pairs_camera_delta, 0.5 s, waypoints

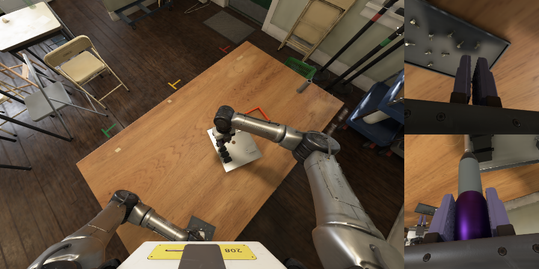R 109 32 688, 11 59 80, 93 -35 13, 36. L -41 507 694, -3 39 92, -99 -14 3, 7. Base. Head 0 69. Camera 883, 0 -36 -93

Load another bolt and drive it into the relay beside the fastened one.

R: position x=+1 y=+5 z=+14 rotation rx=+0.0 ry=+0.1 rz=+0.0 grip=-35 | L: position x=-1 y=-2 z=-4 rotation rx=+2.3 ry=-18.3 rz=-48.8 grip=+1
